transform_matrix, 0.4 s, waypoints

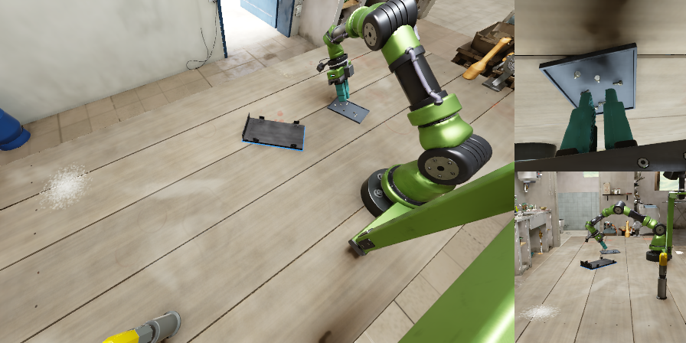R 389 -194 43, -54 -13 -83, 24 -97 0, 14. Camera 37 463 531, 43 -28 -85, -55 -84 0
matrix: 0.805 0.244 -0.541 0.389 0.204 -0.970 -0.134 -0.194 -0.558 -0.002 -0.830 0.043; gripper: 0.014

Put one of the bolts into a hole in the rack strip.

matrix: 0.546 0.261 -0.796 0.391 0.149 -0.965 -0.214 -0.194 -0.824 -0.001 -0.566 0.023
